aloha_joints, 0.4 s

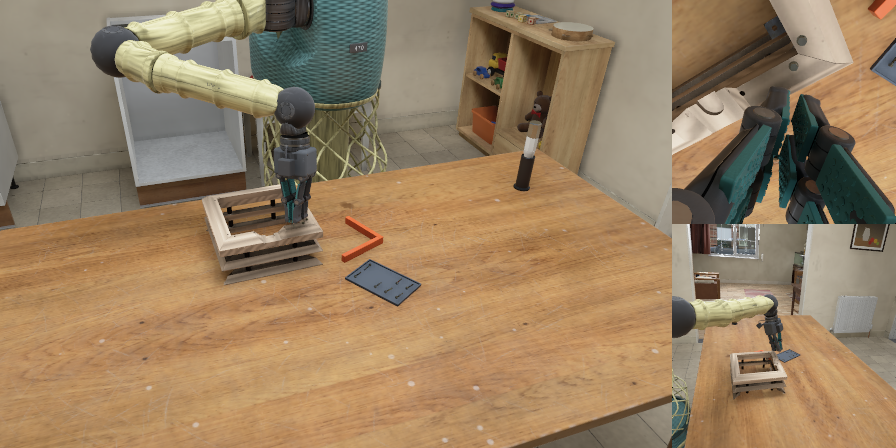R joints 83 70 89 111 -107 -79 -84, 710 -438 154, 21 -10 -97, 79 60 11, 6. Torso joints 670. Base. Camera 1705 -862 816, -74 39 -54, 46 89 1
[1.451, 1.229, 1.557, 1.940, -1.875, -1.374, -1.462, 0.05, 0.670, 0.000, 0.000, 0.000]

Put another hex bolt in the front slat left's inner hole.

[1.464, 1.322, 1.468, 2.135, -2.262, -1.446, -1.378, 0.00, 0.670, 0.000, 0.000, 0.000]
